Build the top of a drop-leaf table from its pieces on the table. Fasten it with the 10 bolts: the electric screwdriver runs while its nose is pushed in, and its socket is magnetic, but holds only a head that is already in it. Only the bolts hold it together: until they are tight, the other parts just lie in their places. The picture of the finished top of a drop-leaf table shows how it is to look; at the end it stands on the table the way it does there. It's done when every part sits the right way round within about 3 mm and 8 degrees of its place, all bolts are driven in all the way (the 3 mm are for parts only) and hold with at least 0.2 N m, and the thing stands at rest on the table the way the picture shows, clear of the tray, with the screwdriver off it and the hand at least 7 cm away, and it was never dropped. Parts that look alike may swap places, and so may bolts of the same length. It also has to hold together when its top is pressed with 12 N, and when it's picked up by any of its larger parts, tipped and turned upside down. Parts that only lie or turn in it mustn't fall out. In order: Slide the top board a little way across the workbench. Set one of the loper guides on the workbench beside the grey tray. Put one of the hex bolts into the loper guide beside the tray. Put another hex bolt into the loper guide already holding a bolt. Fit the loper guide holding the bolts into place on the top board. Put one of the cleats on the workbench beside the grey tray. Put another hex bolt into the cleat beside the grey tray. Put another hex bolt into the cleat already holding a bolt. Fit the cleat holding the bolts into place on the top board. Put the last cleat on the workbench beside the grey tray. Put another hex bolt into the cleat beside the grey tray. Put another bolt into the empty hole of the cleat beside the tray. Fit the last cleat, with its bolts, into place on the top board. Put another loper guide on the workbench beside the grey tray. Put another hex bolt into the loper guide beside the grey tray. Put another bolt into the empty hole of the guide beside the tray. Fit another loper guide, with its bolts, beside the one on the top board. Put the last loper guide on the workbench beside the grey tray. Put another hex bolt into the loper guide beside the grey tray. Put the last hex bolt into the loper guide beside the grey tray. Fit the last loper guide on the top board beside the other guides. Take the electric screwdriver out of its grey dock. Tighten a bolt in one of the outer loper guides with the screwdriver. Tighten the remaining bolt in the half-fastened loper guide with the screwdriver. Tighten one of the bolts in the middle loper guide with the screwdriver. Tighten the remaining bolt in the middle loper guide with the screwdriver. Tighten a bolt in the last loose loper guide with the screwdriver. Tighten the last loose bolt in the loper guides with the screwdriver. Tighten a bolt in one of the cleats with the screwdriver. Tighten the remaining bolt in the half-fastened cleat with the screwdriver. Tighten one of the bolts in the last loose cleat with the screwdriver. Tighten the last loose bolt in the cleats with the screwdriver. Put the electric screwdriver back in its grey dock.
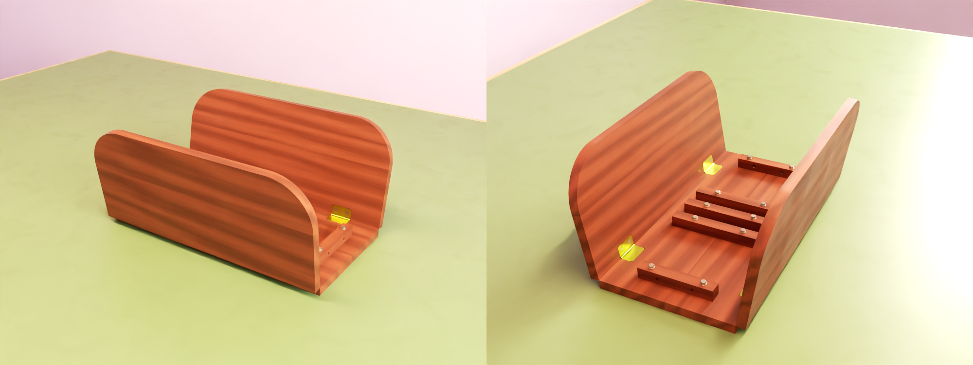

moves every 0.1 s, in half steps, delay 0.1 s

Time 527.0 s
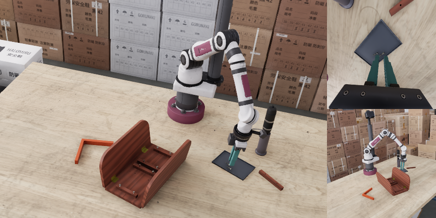C536 R585790561492599510495510401013

R498500501500562513500
R498500501499560514500
R498500501499558514500
R498500501499554514500
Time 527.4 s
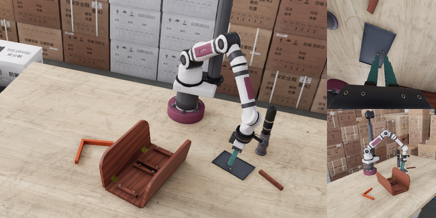C536 R584789562488598514452507413013

R498500501498546513500
R498500501498536510500
R498500501499524507500
R501500502500514504500
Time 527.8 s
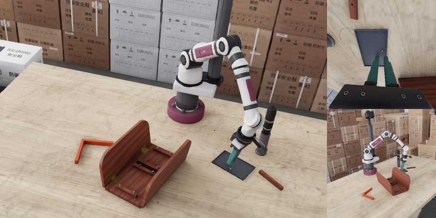C536 R584789562485597517429502430013

hold
R500500500
hold
hold
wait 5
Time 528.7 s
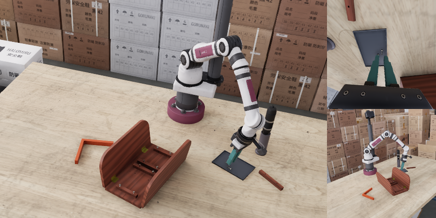C536 R584789562484597518425500434013

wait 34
R500506500
R502514499
R504520498
R503522496
R501520497
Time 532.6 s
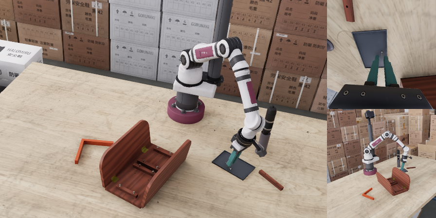C536 R584792562484597519425500434013

R502516499
R502512499
R502510499
R501506502500494500500
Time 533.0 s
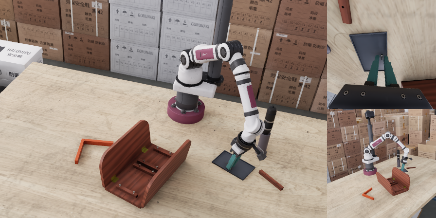C536 R584795562484597519425500434013

R503502505500480500500
R503500505500478500500
R502502504
hold
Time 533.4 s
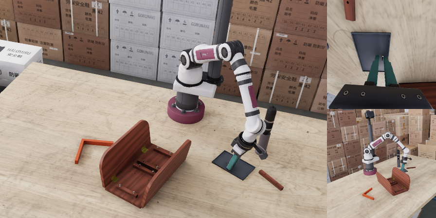C536 R585796562482597517432500427013

R500504500
R500506500
R500506500
R500504500
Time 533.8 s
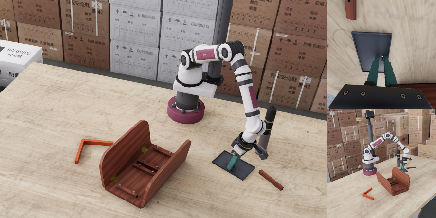C536 R585797563482597517433500426013

hold
R500502500500498500487
hold
hold
hold
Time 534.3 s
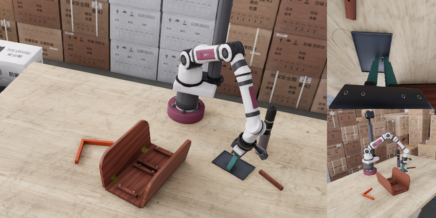C536 R585797563482597517433500426011

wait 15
R500498500
R500494500499500498500
R506484499501498493500
R512472498503494485500
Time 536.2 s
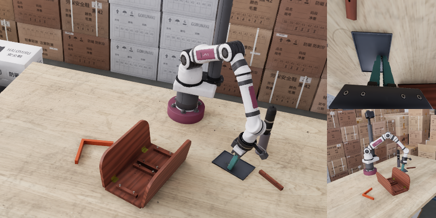C536 R585797563482597516433500426006

R521468493505486470500
R530472493505480459500
R536478492504478452500
R538480491503478451500
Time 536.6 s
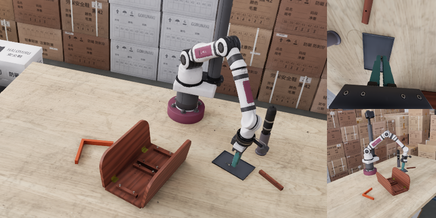C536 R589791561499598518442514420006

R538482491500478450500
R536484492498478449500
R536488492496478450500
R538488491495480448500
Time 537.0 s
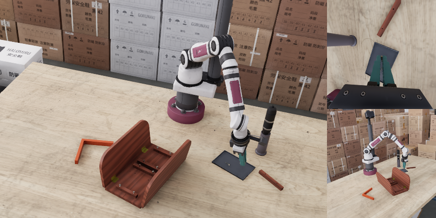C536 R597788560530593521463531412006

R538488491493480449500
R536490492490482448500
R536492492488482448500
R537492489487484446500
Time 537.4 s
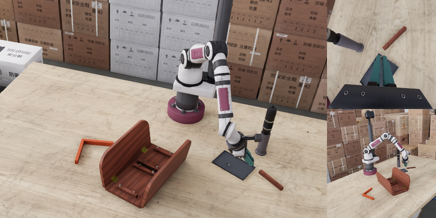C536 R605786558557579523489535407006

R540494490485486447500
R540496490482488446500
R538500491483490448500
R534504491484492449500
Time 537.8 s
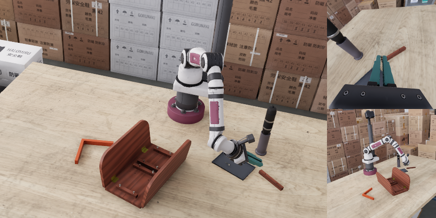C536 R614784556580555524511525404006

R524512494487494464500
R513520500491498480500
R505518502
R503512501
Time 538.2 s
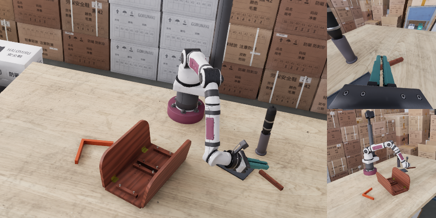C536 R619786554591535524521512403006

hold
hold
hold
hold
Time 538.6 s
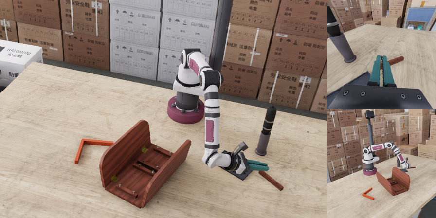C536 R620788554591534523520512403006

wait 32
R500504500502500499500
R501508497504500500500
R501512497507500501500
R501514497
R500512500503500501500
